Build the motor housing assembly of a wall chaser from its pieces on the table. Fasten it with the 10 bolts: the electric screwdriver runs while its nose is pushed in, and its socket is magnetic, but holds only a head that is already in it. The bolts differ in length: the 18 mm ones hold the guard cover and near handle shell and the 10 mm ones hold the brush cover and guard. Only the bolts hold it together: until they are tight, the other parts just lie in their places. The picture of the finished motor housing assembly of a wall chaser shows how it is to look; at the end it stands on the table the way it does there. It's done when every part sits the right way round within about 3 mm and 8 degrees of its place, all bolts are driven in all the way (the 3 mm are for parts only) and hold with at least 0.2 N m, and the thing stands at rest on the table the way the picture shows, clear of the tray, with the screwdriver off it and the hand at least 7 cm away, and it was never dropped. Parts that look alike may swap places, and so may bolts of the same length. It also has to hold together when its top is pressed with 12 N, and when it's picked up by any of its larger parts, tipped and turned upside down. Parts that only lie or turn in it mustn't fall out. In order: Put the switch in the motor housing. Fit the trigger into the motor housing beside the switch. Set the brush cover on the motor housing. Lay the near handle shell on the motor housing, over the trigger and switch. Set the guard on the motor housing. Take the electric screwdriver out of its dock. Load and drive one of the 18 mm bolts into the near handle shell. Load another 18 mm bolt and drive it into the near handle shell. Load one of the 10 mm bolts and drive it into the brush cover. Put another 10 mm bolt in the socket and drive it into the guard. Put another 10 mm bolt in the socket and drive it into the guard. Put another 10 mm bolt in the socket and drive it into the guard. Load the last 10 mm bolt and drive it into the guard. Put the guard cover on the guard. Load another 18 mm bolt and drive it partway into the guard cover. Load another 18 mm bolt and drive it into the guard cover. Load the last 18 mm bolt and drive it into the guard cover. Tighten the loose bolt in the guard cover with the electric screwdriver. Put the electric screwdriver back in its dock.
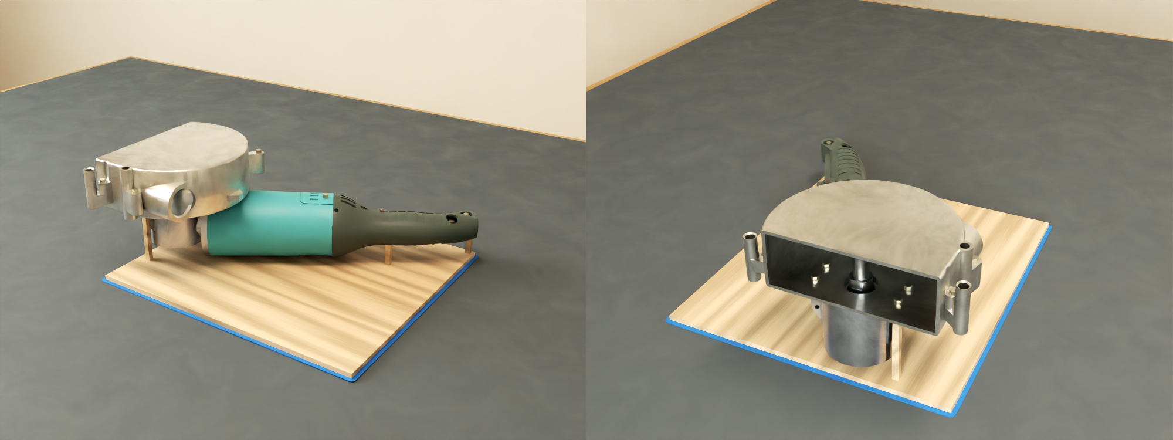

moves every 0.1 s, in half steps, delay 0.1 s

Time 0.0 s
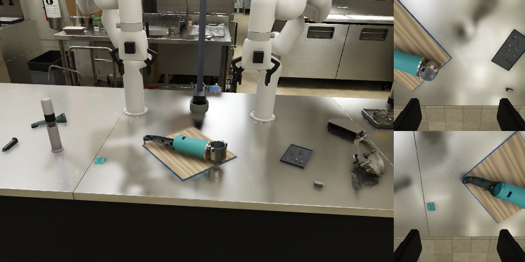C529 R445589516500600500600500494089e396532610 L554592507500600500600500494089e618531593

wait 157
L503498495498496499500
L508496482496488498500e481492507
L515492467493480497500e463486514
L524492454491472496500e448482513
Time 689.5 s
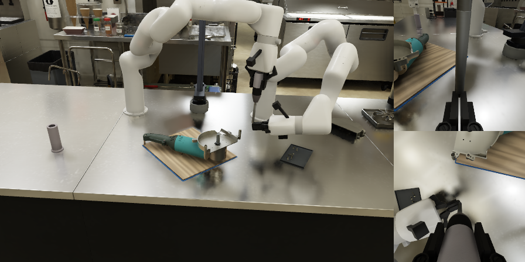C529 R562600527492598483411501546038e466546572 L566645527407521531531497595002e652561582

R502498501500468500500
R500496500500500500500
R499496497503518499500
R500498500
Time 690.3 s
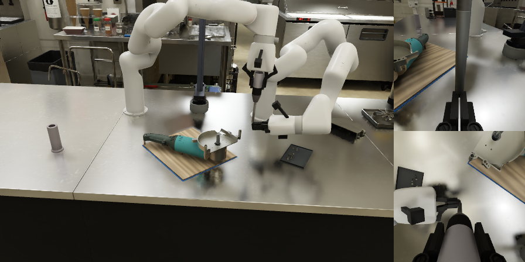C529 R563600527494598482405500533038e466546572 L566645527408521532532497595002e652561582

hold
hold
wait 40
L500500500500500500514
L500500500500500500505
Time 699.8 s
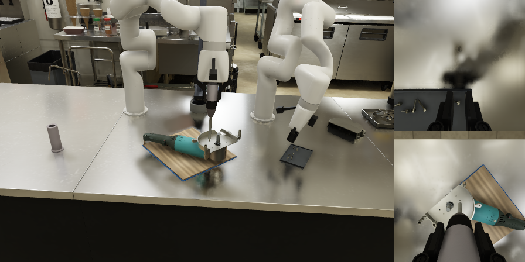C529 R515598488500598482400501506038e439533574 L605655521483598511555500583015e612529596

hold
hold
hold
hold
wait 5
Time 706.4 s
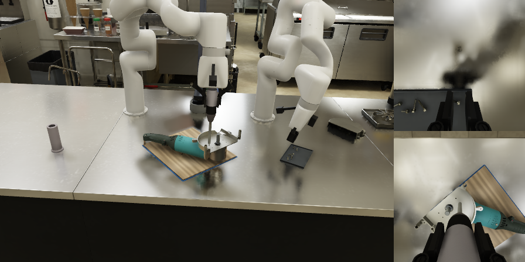C529 R515603487500598483400501506038e440534572 L605655521483598511555500583015e612529596

hold
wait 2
R500498500498500499500
hold
R500496500
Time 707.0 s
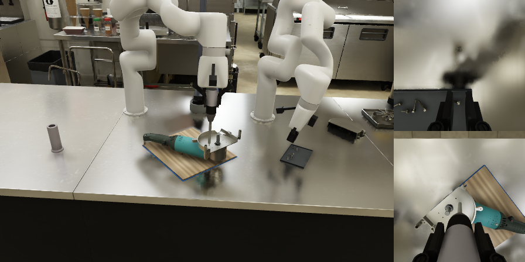C529 R515603487500598482400501506038e439534572 L605655521483598511555500583015e612529596

R501496498
R501494498
R501494498
hold
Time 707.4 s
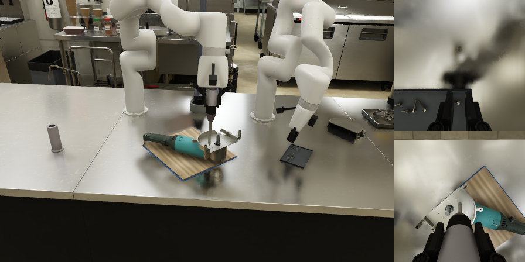C529 R515602486500598482400501506038e439534572 L605655521483598511555500583015e612529596

hold
R500498500
R500500500
R498502499
R498504499
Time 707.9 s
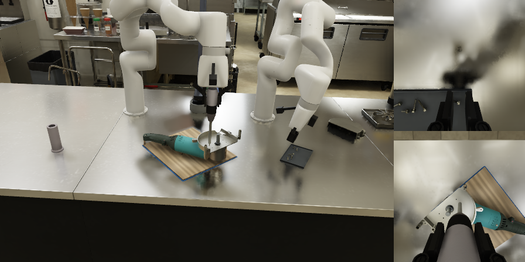C529 R515603486500598482400501506038e439534572 L605655521483598511555500583015e612529596

R500504500
R500506500
R500498500
hold
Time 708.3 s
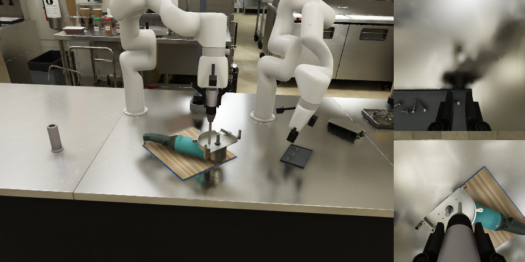C529 R515603486500598482400501506038e440534572 L605655521483598511555500583015e612529596

hold
hold
hold
hold
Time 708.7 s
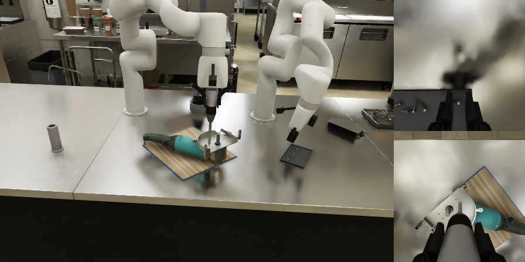C529 R515603486500598482400501506038e439534572 L605655521483598511555500583015e612529596

hold
hold
hold
hold
hold
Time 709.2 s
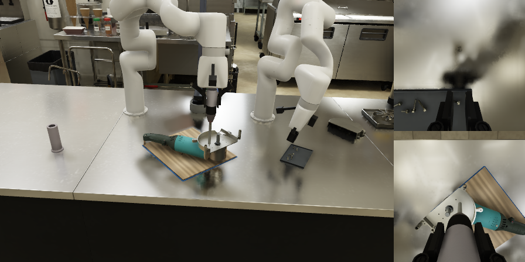C529 R515603486500598482400501506038e439534572 L605655521483598511555500583015e612529596

hold
hold
hold
hold
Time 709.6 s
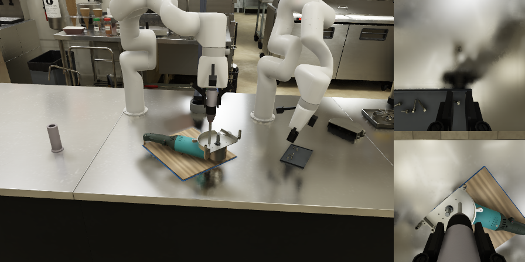C529 R515603486500598482400501506038e439534572 L605655521483598511555500583015e612529596

hold
R500500500
R500502500
R500504500
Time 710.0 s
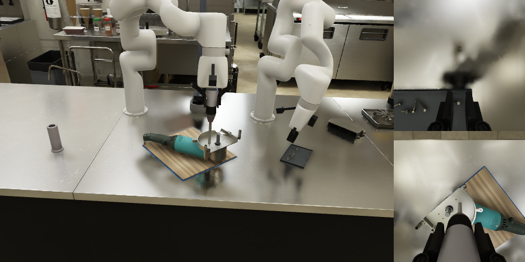C529 R515603486500598482400501506038e439534572 L605655521483598511555500583015e612529596

R500508500
R500498500
hold
hold
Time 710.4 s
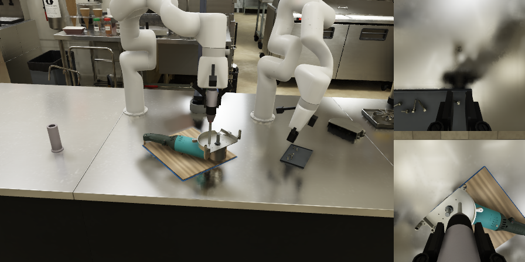C529 R515603486500598482400501506038e440534572 L605655521483598511555500583015e612529596

hold
hold
hold
hold
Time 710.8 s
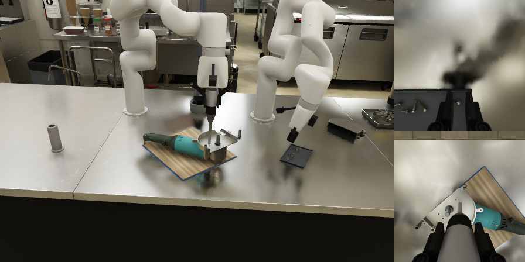C529 R515603486500598482400501506038e440534572 L605655521483598511555500583015e612529596

hold
hold
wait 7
R500496500
R500494500
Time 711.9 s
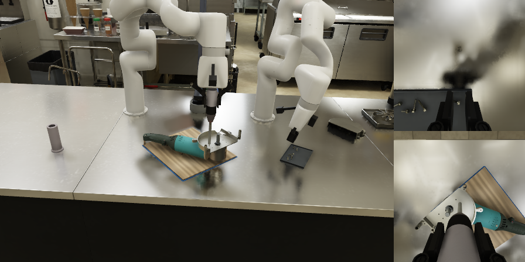C529 R515603486500598482400501506038e440534572 L605655521483598511555500583015e612529596

R500492500
hold
hold
R500500500
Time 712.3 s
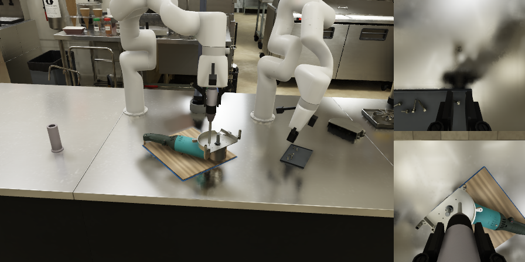C529 R515602486500598482400501506038e440534572 L605655521483598511555500583015e612529596

R500502500
R500506500
R500506500
R500498500
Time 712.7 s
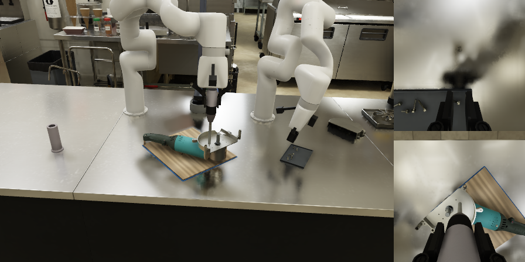C529 R515603486500598482400501506038e440534572 L605655521483598511555500583015e612529596

hold
hold
hold
hold
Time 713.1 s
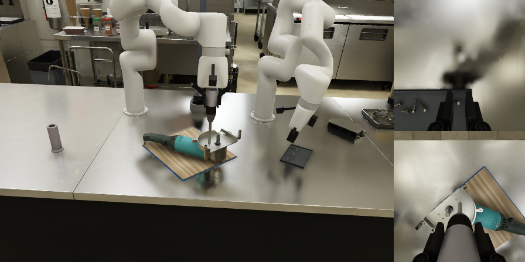C529 R515603486500598482400501506038e440534572 L605655521483598511555500583015e612529596

hold
hold
hold
hold
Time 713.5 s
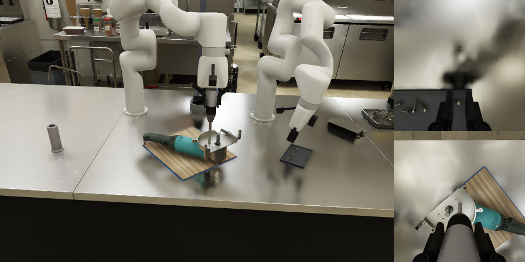C529 R515603486500598482400501506038e440534572 L605655521483598511555500583015e612529596

hold
hold
hold
hold
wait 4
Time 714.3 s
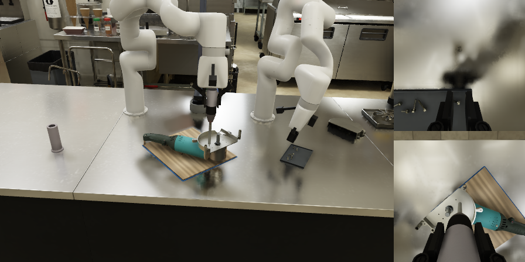C529 R515603486500598482400501506038e440534572 L605655521483598511555500583015e612529596

R500500500
R500502500
R500504500
R500508500
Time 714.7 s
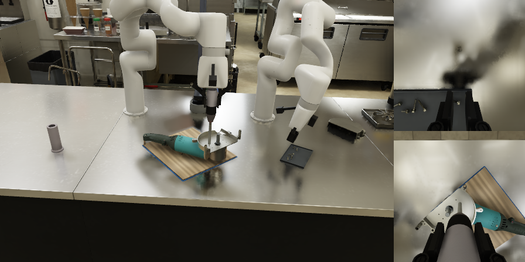C529 R515603486500598482400501506038e440534572 L605655521483598511555500583015e612529596

R500498500
hold
hold
hold
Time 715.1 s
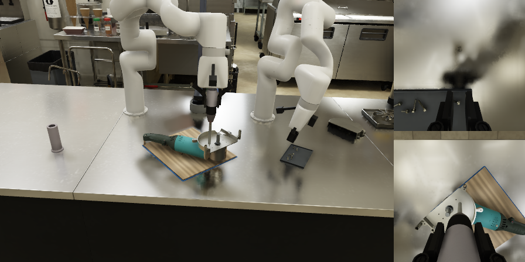C529 R515603486500598482400501506038e440534572 L605655521483598511555500583015e612529596

hold
hold
hold
hold
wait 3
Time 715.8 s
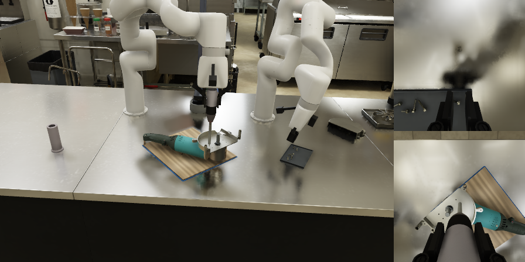C529 R515603486500598482400501506038e440534572 L605655521483598511555500583015e612529596

hold
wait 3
R500496500
hold
R500494500
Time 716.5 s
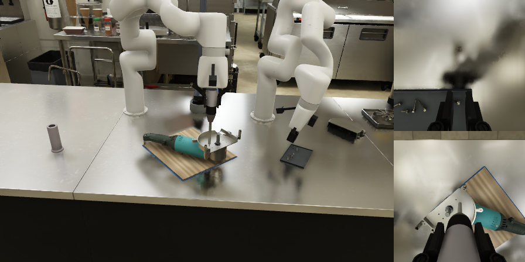C529 R515603486500598482400501506038e440534572 L605655521483598511555500583015e612529596

R500492500
hold
hold
R500498500
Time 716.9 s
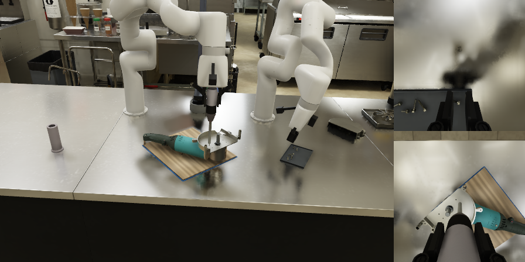C529 R515602486500598482400501506038e440534572 L605655521483598511555500583015e612529596

R500500500
R500504500
R500506500
R500506500
R500498500
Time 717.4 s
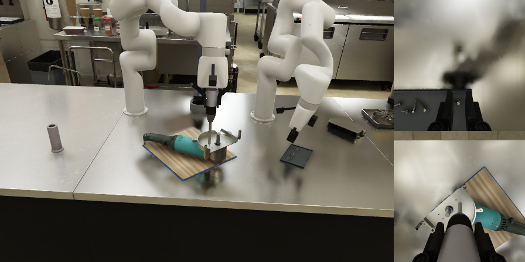C529 R515603486500598482400501506038e440534572 L605655521483598511555500583015e612529596

hold
hold
hold
hold
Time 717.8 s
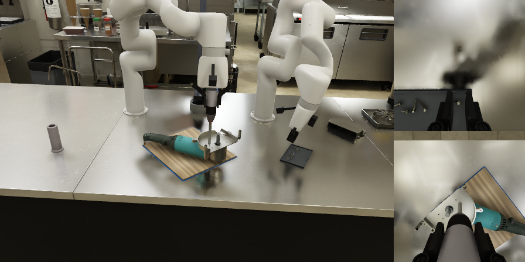C529 R515603486500598482400501506038e440534572 L605655521483598511555500583015e612529596

hold
hold
hold
hold
hold
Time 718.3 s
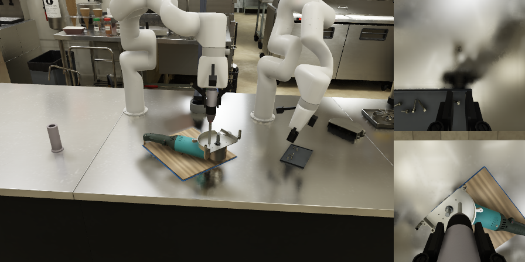C529 R515603486500598482400501506038e440534572 L605655521483598511555500583015e612529596

hold
hold
hold
hold
hold
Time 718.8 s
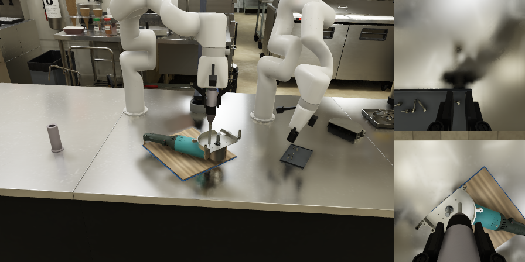C529 R515603486500598482400501506038e440534572 L605655521483598511555500583015e612529596

hold
hold
R500500500
R500502500
R501504498
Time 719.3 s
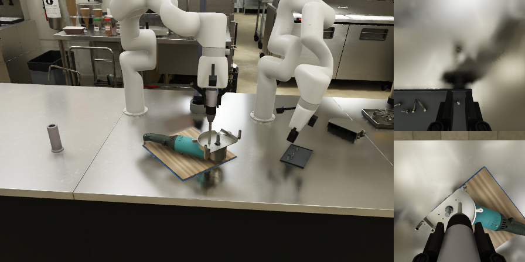C529 R515603486500598482400501506038e440534572 L605655521483598511555500583015e612529596

R500498500
hold
hold
hold
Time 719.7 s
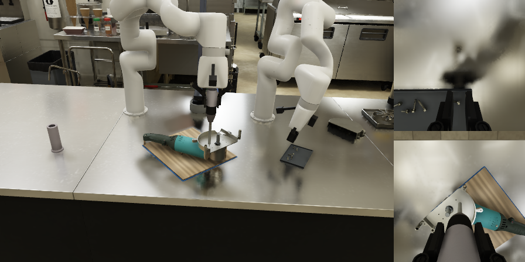C529 R515603486500598482400501506038e440534572 L605655521483598511555500583015e612529596

hold
hold
hold
hold
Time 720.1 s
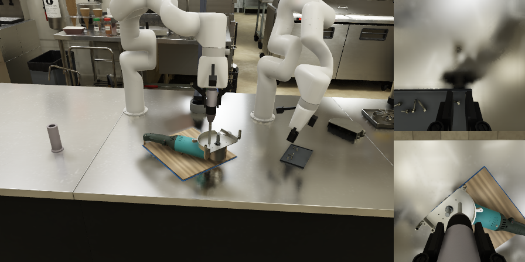C529 R515603486500598482400501506038e440534572 L605655521483598511555500583015e612529596

hold
hold
hold
hold
hold
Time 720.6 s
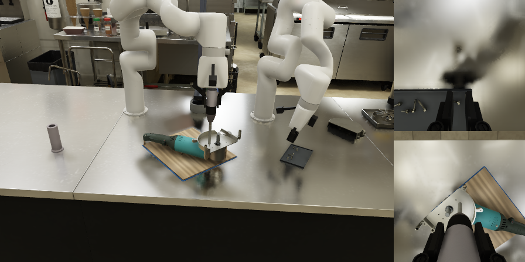C529 R515603486500598482400501506038e440534572 L605655521483598511555500583015e612529596

hold
hold
hold
hold
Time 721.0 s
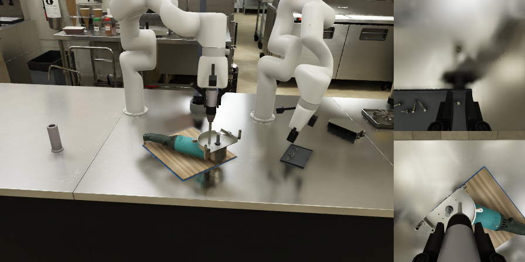C529 R515603486500598482400501506038e440534572 L605655521483598511555500583015e612529596

R500496500
R500494500
R500488500
R501482503
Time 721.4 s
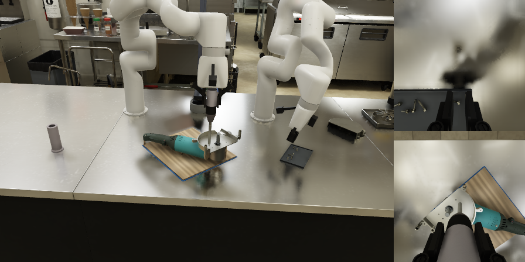C529 R515602486500598482400501506038e440534572 L605655521483598511555500583015e612529596

R500480504
R501482507
R500484504
R500488504
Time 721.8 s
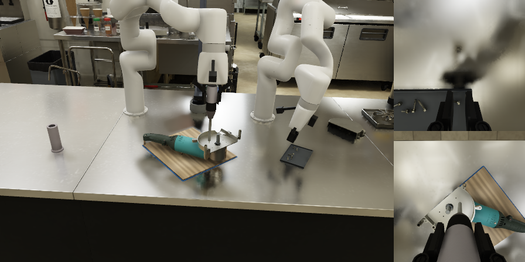C529 R515599487500598482400501506038e439534573 L605655521483598511555500583015e612529596

R500494504
hold
hold
hold
hold
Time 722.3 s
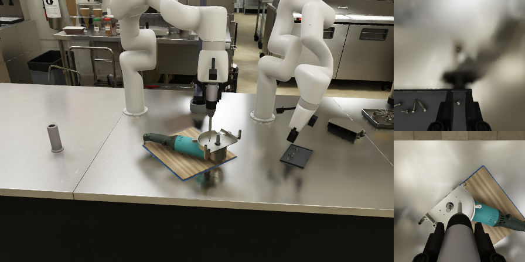C529 R515598487500598482400501506038e439533574 L605655521483598511555500583015e612529596

hold
hold
hold
hold
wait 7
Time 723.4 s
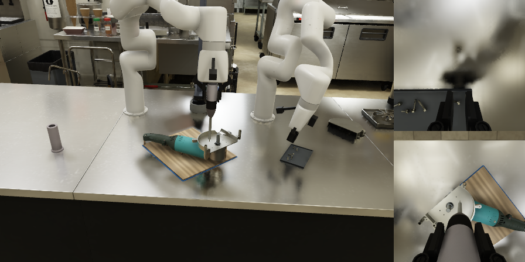C529 R515598487500598482400501506038e439533574 L605655521483598511555500583015e612529596

hold
hold
hold
hold
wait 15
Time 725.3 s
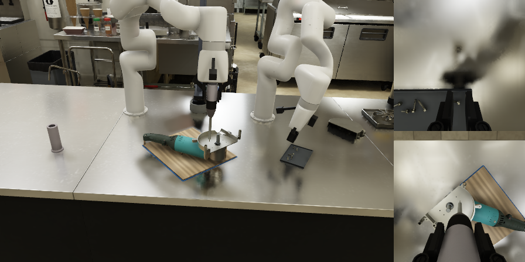C529 R515598487500598482400501506038e439533574 L605655521483598511555500583015e612529596

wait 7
R500498500
R498500499
R499502497
R499504497
R501506498
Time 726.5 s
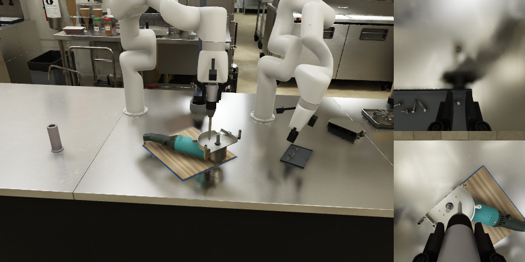C529 R515599487500598482400501506038e439534573 L605655521483598511555500583015e612529596

R500508500
R500510500
R500506500
R498504499
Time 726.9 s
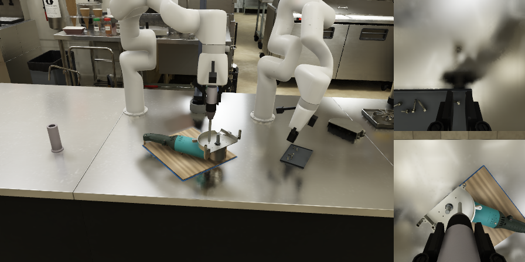C529 R515601487500598482400501506038e439534573 L605655521483598511555500583015e612529596

R500506500
R500506500
R500504500
R500504500
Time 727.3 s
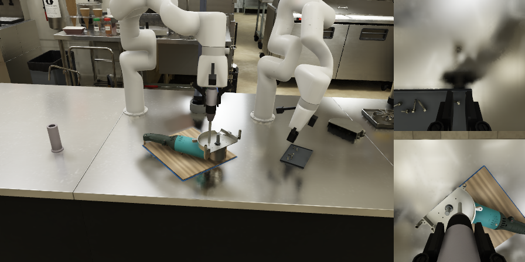C529 R515603487500598482400501506038e439534573 L605655521483598511555500583015e612529596

R500498500
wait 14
R500498500
R500500500
R500502500
R500506500
R500508500
R500498500
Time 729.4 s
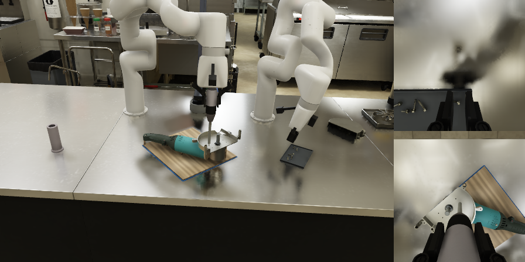C529 R515603487500598482400501506038e439534573 L605655521483598511555500583015e612529596

hold
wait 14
R500496500
hold
R501494498
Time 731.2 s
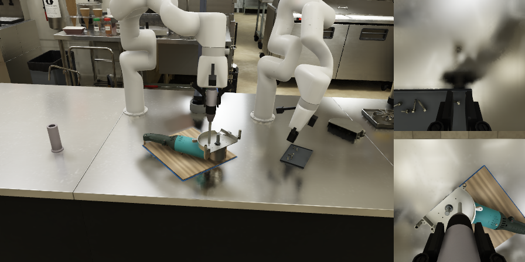C529 R515603487500598482400501506038e439534573 L605655521483598511555500583015e612529596

R501494498
R501494498
hold
R500498500
R500500500
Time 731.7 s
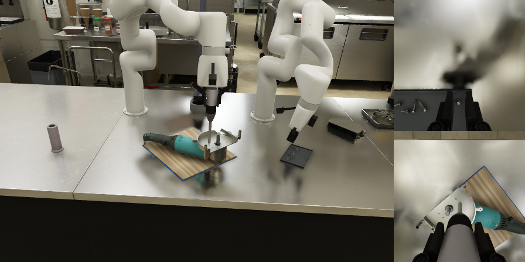C529 R515602486500598482400501506038e440534573 L605655521483598511555500583015e612529596

R500504500
R500504500
R499506502
R500498500
